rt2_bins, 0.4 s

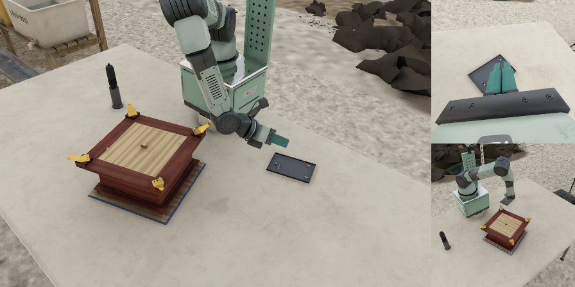R 105 352 890, -69 50 -52, 32 86 40, 6. Camera 862 762 1583, -56 -52 -64, -68 73 0

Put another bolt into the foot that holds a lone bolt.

0 179 108 155 172 68 165 255
